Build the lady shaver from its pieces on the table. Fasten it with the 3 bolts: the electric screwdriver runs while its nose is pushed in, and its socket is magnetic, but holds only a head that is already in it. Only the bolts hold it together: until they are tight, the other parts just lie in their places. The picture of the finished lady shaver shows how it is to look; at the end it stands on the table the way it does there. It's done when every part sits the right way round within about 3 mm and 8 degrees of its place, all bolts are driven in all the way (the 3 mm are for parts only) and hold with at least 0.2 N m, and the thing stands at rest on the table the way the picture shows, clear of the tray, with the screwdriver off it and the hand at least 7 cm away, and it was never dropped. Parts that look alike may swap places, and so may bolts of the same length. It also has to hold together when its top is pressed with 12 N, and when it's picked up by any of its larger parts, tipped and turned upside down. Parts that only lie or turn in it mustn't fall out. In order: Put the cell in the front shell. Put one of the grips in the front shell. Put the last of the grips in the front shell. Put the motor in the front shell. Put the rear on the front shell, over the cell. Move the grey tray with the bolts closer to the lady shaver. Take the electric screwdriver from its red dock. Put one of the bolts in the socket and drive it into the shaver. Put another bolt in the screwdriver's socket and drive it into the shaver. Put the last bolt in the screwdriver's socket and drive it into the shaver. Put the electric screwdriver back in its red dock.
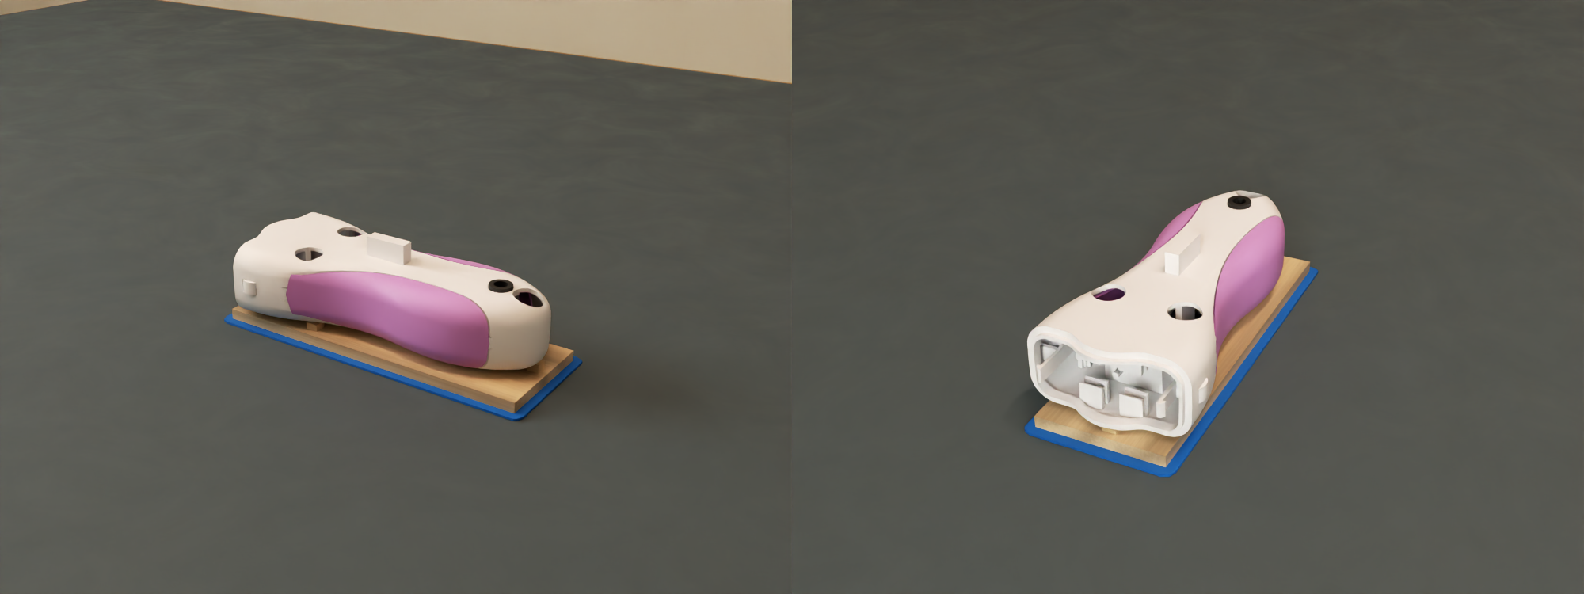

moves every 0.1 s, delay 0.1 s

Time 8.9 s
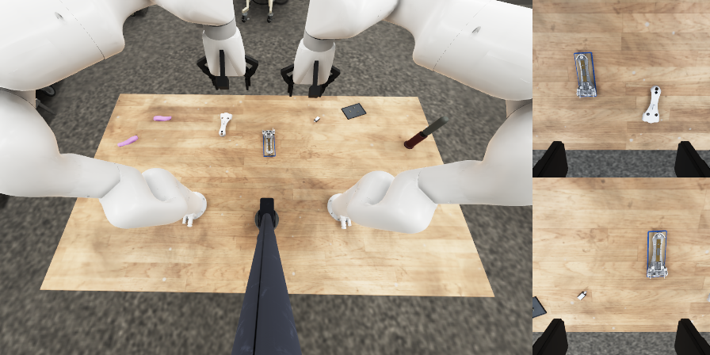C568 R532611370500600500400500502089e597554285 L473606371500600500400500502089e406554289

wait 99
R503501499500500500460
R509504497500500500460
R517507495500501500460
R526511492500502500460
R534514490500505500460
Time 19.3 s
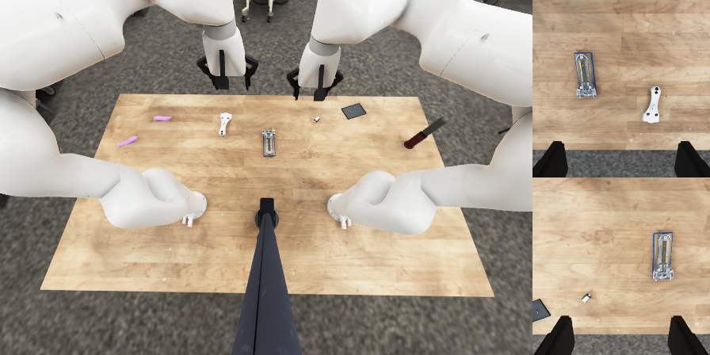C568 R539614367500600500400500503070e602556281 L473606371500600500400500502089e406554289

R542515488500507500460
R546516486500509500467
R545516485500511500500
R543516485500513500500
R544515485500515500500
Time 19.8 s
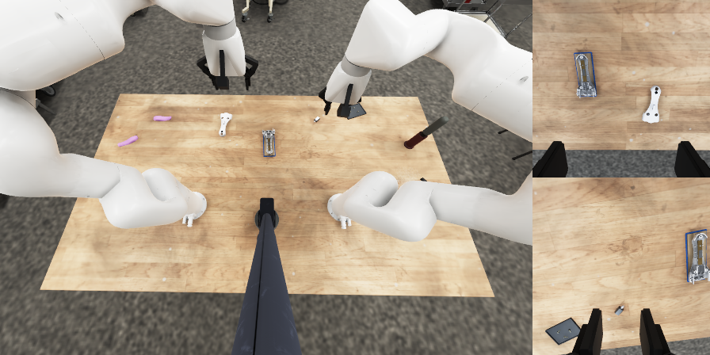C568 R563623360499600500402499522028e613564265 L473606371500600500400500502089e406554289

R545515485499517499500
R544515485499517499500
R545516484500518499500
R544516485500519500500
R544516486500521500500
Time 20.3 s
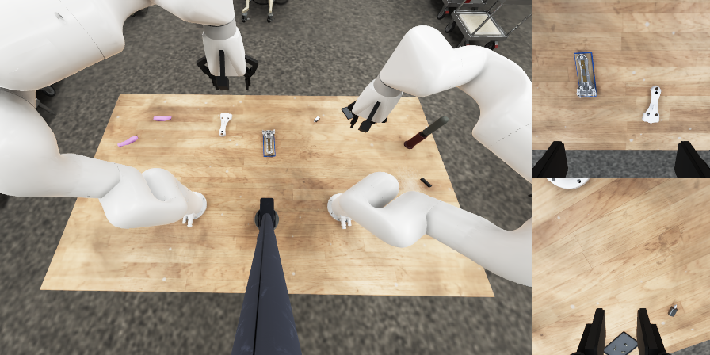C568 R588632351499600500416499554028e614574248 L473606371500600500400500502089e406554289

R545515486500521499500
R546515485500521499500
R545516483500522499500
R544516484500523499500
R544516487500523499500
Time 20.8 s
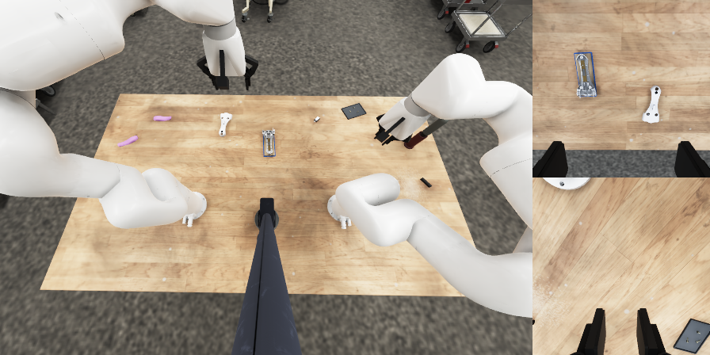C568 R613641343499600500445500583028e603580236 L473606371500600500400500502089e406554289

R544514488500524499500
R545515487500525499500
R544514487500524499500
R544515486500525499500
R543516486500526499500
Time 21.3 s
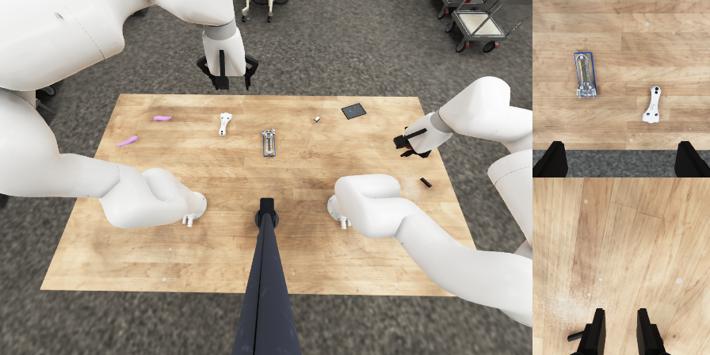C568 R634648336499600500483500599028e595577237 L473606371500600500400500502089e406554289

R543517487500526499500
R544517488500526499500
R544518487500526499500e504483523
R544519486500527499500
R541520487500526499500
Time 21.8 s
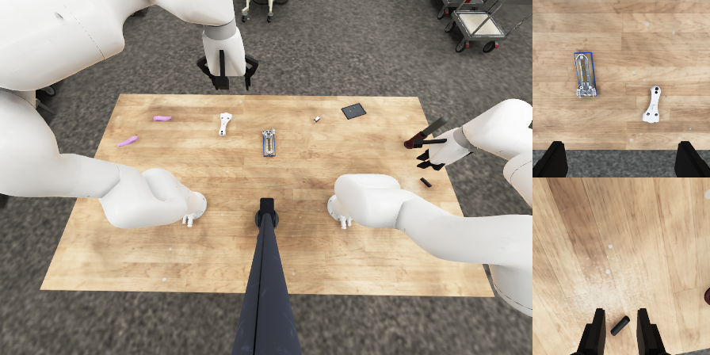C568 R660659327499600499537501593028e594565251 L473606371500600500400500502089e406554289

R540521488501526499500
R539522488501525498500
R536522489500523498500
R534522490500521499500e521494531
R527521493500516498500
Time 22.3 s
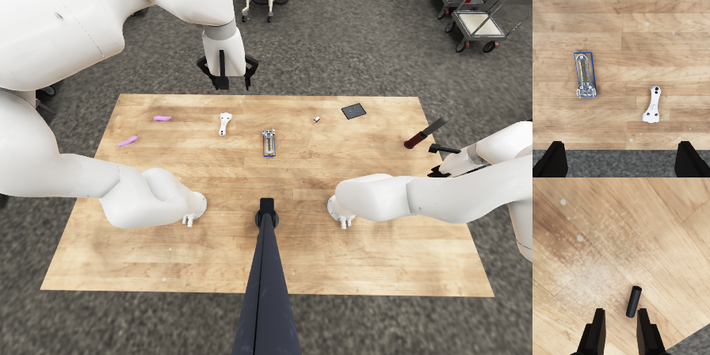C568 R679672320498600500574501567028e604559269 L473606371500600500400500502089e406554289

R518522496500511498500
R509520501500505498500
R505517501
R502509502
R501503501500500499500
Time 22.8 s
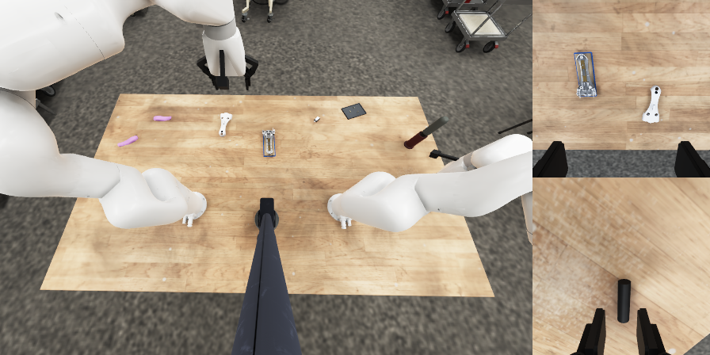C568 R684682319500600500581500558028e613562270 L473606371500600500400500502089e406554289

hold
hold
hold
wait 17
R500503500
R501509500500501500500
